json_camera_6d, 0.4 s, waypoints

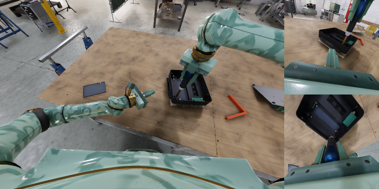R 208 -72 442, 0 53 85, 76 55 -34, 35. L 56 -13 516, 83 -30 48, 52 72 -46, 0. Base. Head 3 58. Camera 537, 0 -53 -85
{"right": {"position": [0.208, -0.072, 0.442], "rotation": [0.649, -0.645, 0.403, 0.760, 0.550, -0.345], "gripper": 0.035}, "left": {"position": [0.056, -0.013, 0.516], "rotation": [0.207, -0.626, -0.752, 0.523, 0.720, -0.455], "gripper": 0.000}, "base": [0.000, 0.000, 0.000], "head": [0.046, 1.011]}

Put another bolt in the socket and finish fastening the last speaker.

{"right": {"position": [0.208, -0.069, 0.446], "rotation": [0.649, -0.644, 0.405, 0.761, 0.550, -0.345], "gripper": 0.025}, "left": {"position": [0.056, -0.014, 0.516], "rotation": [0.207, -0.625, -0.753, 0.523, 0.721, -0.454], "gripper": 0.000}, "base": [0.000, 0.000, 0.000], "head": [0.045, 1.010]}
